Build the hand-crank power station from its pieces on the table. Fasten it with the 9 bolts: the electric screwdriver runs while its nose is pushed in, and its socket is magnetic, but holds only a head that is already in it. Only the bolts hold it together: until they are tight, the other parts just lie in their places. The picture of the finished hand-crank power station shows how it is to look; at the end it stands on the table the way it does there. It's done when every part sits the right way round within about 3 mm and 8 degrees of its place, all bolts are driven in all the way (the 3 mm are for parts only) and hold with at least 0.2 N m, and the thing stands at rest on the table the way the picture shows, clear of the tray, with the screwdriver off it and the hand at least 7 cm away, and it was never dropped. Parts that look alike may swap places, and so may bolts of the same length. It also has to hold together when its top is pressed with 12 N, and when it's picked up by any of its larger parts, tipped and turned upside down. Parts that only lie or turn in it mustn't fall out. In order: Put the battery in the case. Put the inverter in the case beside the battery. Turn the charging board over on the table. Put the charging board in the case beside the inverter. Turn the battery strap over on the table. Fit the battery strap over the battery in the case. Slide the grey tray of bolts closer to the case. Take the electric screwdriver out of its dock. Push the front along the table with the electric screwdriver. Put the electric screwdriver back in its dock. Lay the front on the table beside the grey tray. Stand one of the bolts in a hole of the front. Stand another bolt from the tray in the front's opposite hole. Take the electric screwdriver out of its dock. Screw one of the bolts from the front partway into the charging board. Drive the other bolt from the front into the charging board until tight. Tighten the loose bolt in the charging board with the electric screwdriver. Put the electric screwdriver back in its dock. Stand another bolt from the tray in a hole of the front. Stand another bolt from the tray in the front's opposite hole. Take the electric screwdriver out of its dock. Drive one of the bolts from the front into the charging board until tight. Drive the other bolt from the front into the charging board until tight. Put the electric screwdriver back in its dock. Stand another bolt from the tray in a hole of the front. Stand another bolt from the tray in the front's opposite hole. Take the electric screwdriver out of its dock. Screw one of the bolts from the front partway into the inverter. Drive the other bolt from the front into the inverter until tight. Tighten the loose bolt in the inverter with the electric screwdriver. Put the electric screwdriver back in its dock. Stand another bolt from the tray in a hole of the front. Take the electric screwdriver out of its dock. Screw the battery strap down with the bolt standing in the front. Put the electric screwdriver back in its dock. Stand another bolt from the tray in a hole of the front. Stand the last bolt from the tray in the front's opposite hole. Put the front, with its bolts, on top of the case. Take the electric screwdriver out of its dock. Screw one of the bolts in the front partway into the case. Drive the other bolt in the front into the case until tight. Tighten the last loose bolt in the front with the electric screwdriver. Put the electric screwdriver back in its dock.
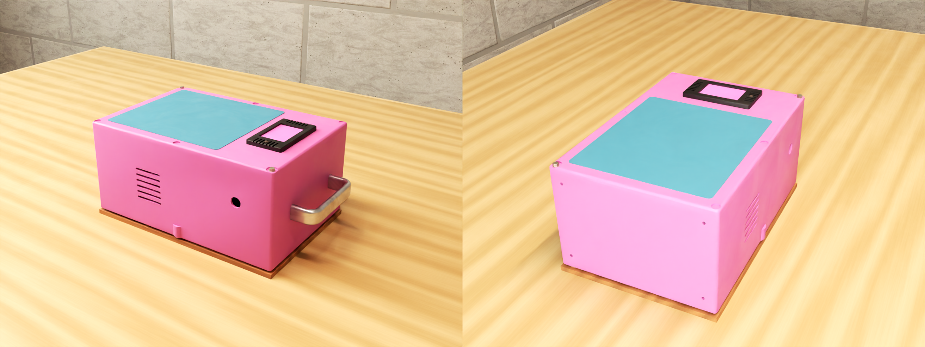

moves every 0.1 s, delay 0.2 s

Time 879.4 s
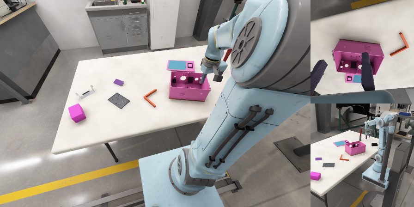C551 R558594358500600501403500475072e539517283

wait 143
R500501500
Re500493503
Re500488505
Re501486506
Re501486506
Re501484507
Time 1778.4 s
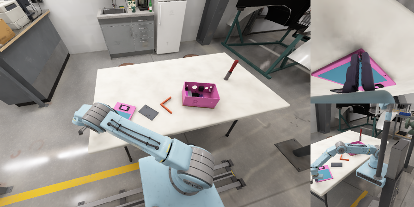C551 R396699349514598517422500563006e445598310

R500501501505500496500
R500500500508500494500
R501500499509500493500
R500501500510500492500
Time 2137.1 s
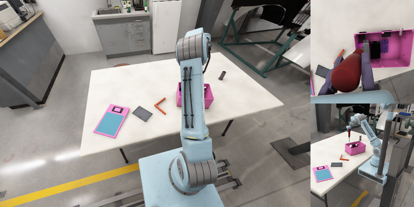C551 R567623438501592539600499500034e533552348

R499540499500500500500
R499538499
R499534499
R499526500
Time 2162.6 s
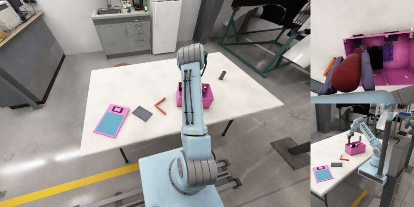C551 R568643439501592539600500499034e535559353

R506466492
R506476492
R503487496
R502495498
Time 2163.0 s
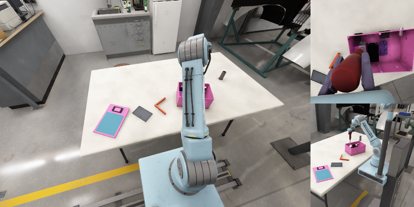C551 R570627436501592539600500499034e535552348

hold
hold
hold
hold
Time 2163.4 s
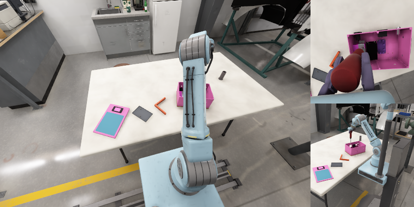C551 R571625435501592539600500499034e535551347

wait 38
B500498500
B500492500
B500484500
B500476500
B500469499
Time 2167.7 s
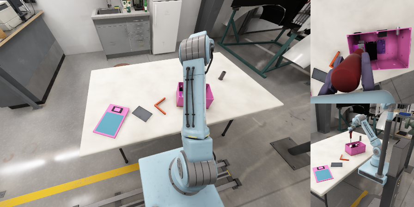C551 R571625435501592539600499499034e536551347

B500462499
B500456499
B501450499
B501446499
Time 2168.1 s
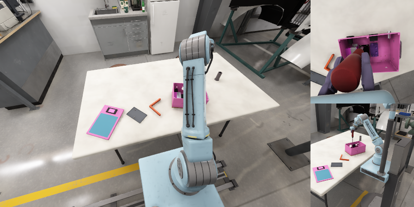C551 R571625435501592539600499499034e538551348

B500441499
B500438499
B501434499
B501432499
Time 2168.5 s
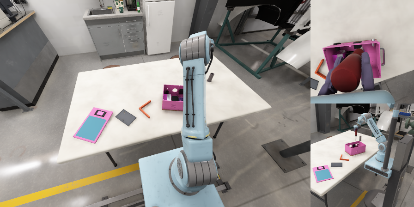C551 R571625436501592539600499499034e538551348

B500430499
B501430499
B501431499
B500432499
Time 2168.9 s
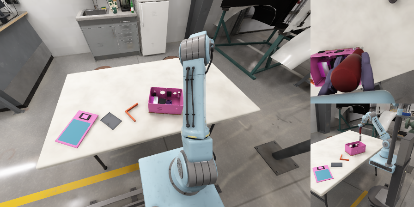C551 R571625436501592539600500499034e535552347

B501434499
B501437499
B501440499
B501445499
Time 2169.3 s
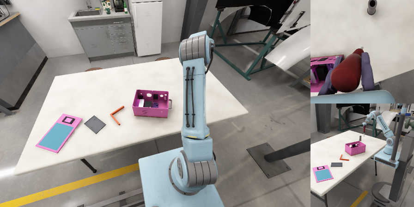C551 R571625435501592539600500499034e538552348

B501450499
B501456500
B500461500
B500468500
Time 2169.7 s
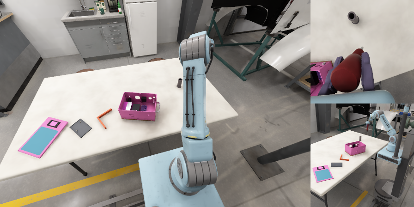C551 R571625435501592539600500499034e537552348

B501475499
B501483499
B500490500
hold
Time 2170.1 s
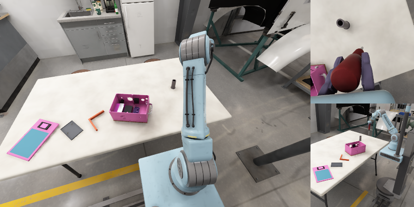C551 R571625435501592539600500499034e535552347

hold
hold
hold
hold
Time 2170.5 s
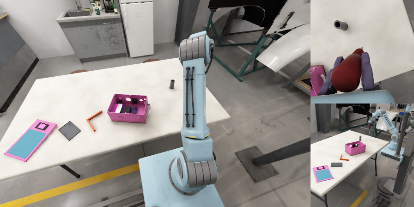C551 R571625435501592539600500499034e535552347

hold
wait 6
R498500503
R492501510500499500500
R484504518501497500500
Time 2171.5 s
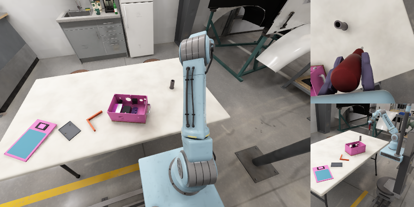C551 R571625436501592539600500499034e535552348

R476506527502496500500
R472507533502495501500
R469507536501495501500
R469507537502495500500
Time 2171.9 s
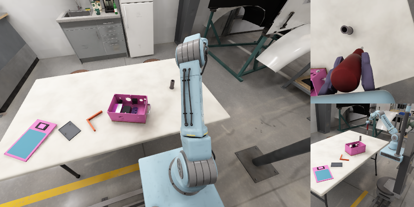C551 R561627447498591540600500505034e532560353

R470508534502495500500
R475508528502496500500
R484509519501497500500
R491509511501498501500
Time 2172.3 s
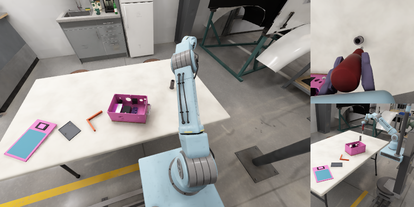C551 R549631461496591542599500512034e531574362

R497505504
hold
hold
hold
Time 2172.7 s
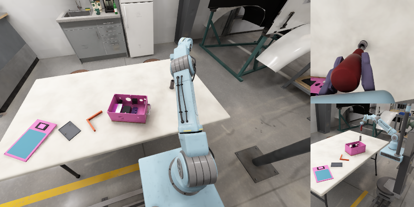C551 R547634464494590543599500513034e531578364

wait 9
R500500500
R499505500
R498511499
R499516499
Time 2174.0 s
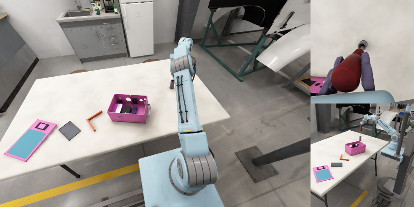C551 R546635464494590543599500513034e531579364

R500519500
R500522500
R500523500
R500524499
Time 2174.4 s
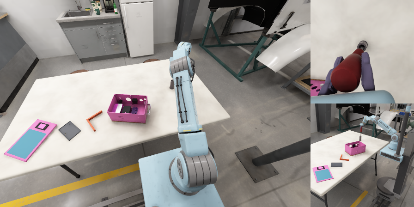C551 R546643464494590543599500513034e530581365

R500523499
R500521498
R500517499
R500509499
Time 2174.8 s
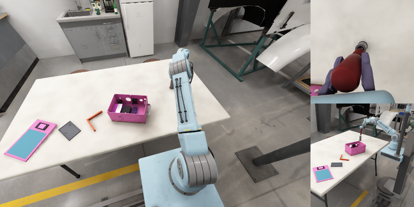C551 R546654464494590543599500513034e530585366

hold
hold
hold
hold
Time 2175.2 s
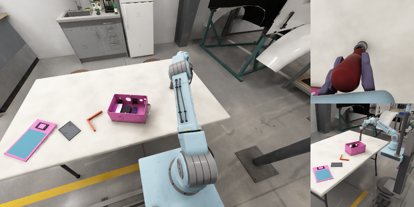C551 R546656464494590543599500513034e530586367

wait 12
R499499501
hold
R499501501
R500504501
